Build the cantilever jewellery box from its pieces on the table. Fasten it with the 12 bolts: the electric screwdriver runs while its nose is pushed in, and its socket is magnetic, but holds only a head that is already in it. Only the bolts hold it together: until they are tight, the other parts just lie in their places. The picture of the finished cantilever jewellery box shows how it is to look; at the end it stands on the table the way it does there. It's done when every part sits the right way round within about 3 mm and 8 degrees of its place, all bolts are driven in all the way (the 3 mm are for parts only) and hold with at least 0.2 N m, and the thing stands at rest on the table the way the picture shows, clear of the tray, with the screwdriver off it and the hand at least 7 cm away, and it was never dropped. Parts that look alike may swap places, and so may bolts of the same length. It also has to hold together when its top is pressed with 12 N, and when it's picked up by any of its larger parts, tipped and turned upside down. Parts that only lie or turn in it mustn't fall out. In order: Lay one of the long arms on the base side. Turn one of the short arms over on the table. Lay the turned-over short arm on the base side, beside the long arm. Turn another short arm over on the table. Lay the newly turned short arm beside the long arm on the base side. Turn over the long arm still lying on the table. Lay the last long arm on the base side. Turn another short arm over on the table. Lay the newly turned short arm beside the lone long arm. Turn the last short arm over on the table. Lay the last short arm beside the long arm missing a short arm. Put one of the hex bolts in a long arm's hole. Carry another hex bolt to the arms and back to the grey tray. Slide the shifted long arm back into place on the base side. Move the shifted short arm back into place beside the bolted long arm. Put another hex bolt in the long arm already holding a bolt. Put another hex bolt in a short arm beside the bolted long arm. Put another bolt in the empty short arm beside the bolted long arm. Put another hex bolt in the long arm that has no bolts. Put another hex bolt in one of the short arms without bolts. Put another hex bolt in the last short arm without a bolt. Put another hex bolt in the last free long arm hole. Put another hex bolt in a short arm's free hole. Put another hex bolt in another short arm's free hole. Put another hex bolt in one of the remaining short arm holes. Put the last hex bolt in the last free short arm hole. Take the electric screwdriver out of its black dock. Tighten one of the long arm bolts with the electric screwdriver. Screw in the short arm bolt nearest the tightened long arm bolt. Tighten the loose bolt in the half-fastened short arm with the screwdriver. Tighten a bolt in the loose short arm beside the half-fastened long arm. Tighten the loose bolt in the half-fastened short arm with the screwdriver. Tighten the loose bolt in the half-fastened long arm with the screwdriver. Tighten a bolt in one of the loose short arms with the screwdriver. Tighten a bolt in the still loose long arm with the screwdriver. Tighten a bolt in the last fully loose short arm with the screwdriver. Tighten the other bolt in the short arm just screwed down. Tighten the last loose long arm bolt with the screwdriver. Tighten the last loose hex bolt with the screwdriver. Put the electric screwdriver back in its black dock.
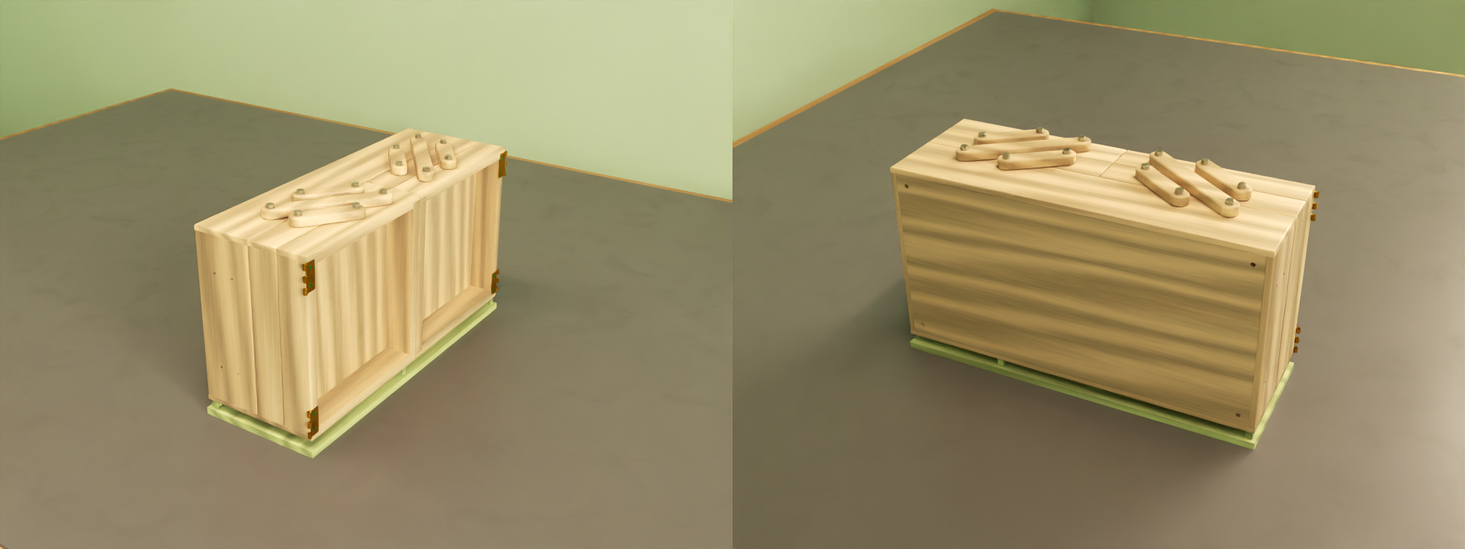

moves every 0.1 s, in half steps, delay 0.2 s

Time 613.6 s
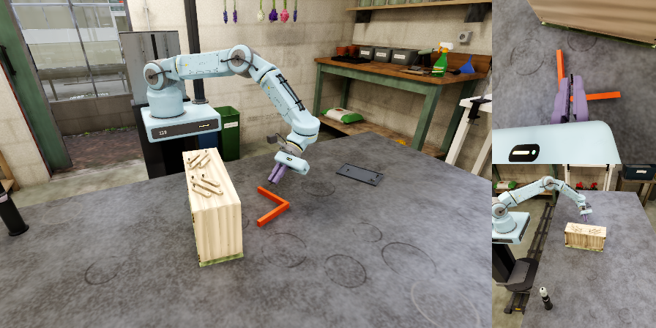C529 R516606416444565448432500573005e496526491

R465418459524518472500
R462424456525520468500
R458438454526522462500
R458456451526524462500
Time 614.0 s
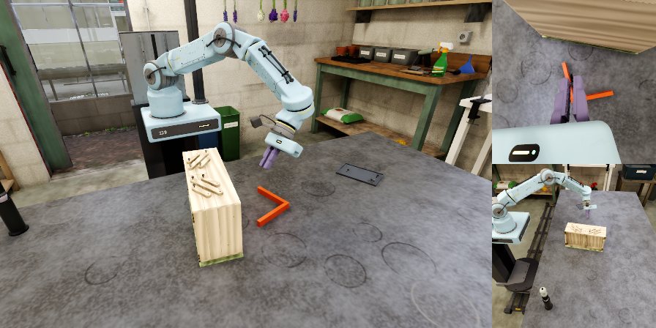C529 R507586407456585470443499582005e482511480

R459474452523522464500
R465494455519520463500
R460500450520522456500
R451502439521528450500
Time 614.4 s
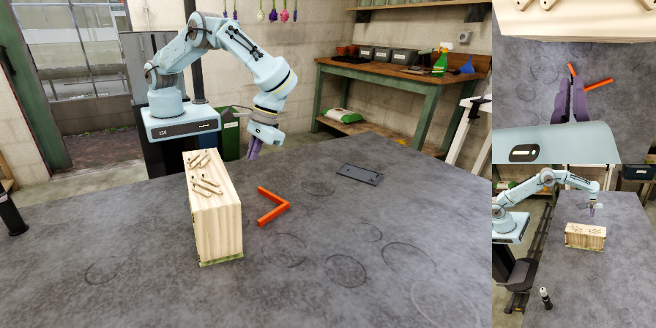C529 R499580397479597491456499590005e466508467

R446504430522530444500
R446504430518530442500
R451500437513528448500
R464502452509522460500
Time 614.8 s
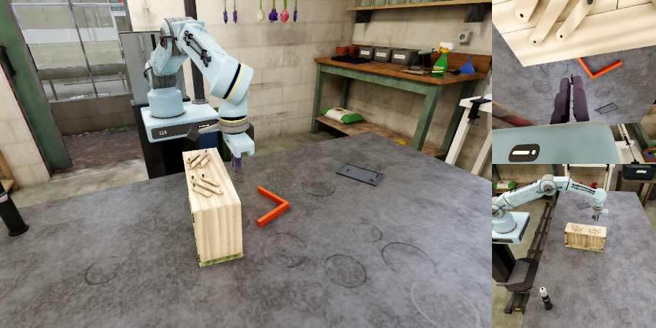C529 R490580385513599506473498596005e446514452

R478512468507514474500
R487520482503508486500
R495518493
R501512498
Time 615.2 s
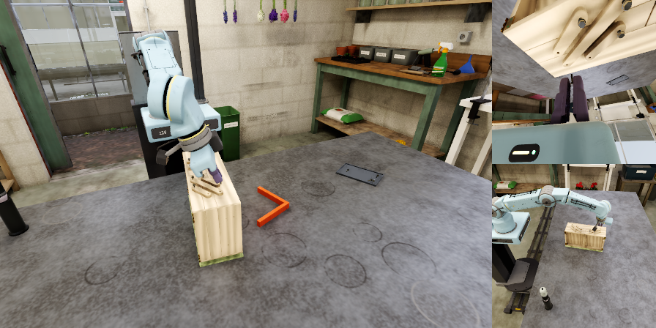C529 R483582375539592508486497599005e435520446

R501506498500500500500
hold
hold
hold
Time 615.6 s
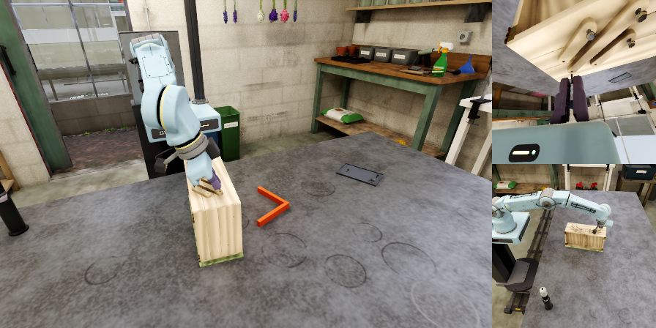C529 R482584375540591508487497599005e435522446

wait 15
R501502503
R501504503
R502504501
R500504500
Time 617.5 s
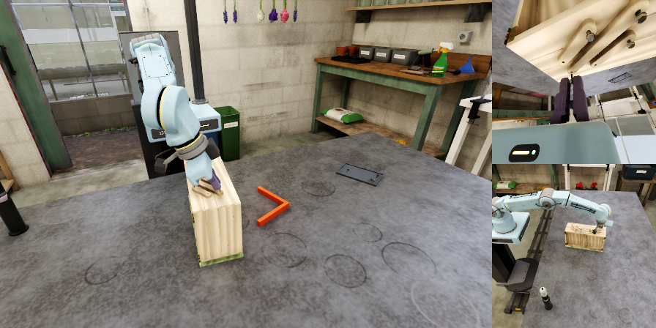C529 R482584375540591508487497599005e435521446

R500504500
hold
R500504500
hold
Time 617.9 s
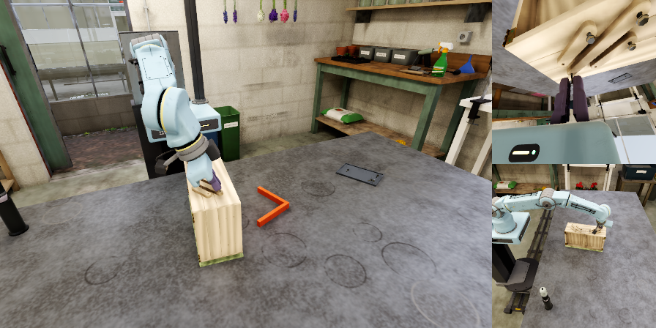C529 R482585375540591508487497599005e435522446

hold
R500502500
hold
R499502502
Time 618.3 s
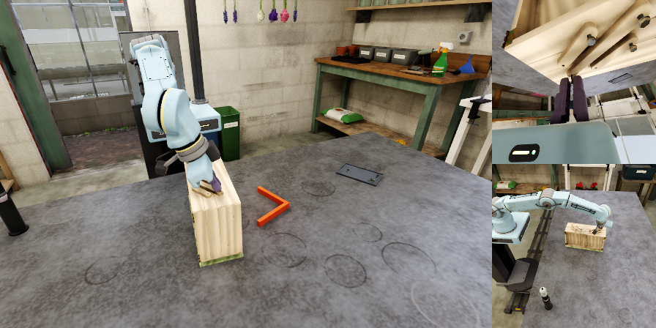C529 R482585375540591508487497599005e435522446

hold
hold
hold
hold
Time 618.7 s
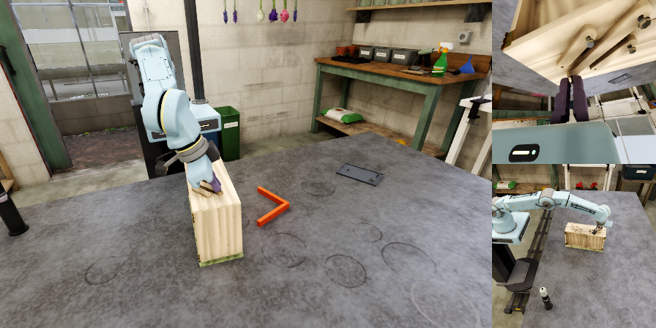C529 R482585375540591508487497599005e435521446

hold
hold
hold
hold
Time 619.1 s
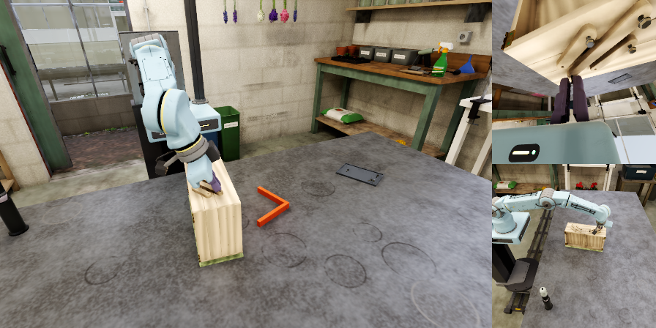C529 R482585375540591508487497599005e435521446

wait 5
R498502499499500497500
R498504499500500496500
R498506499502500496500
R500508500
R502506501
R500504500
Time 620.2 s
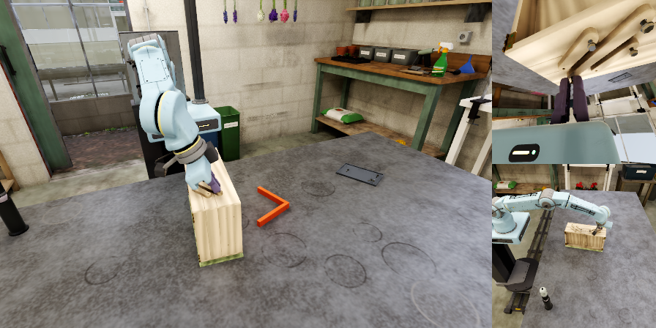C529 R482587375542590509487497599005e433522445

R502506501500514500500
R502504501500528500500
R501504503500534500500
R502504501500536500500
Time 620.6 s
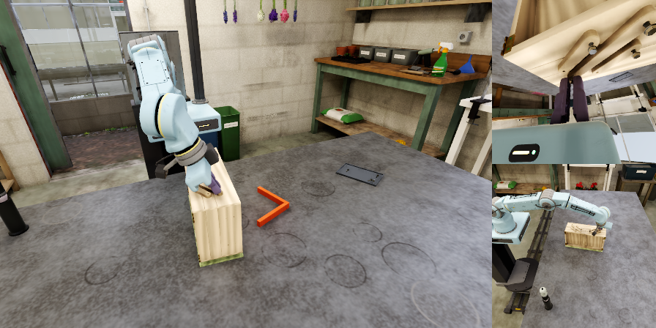C529 R482587375543590504497497600005e433519446

R501504503502536501500
R501504503502536501500
R501504503502536501500
R500504504501536503500
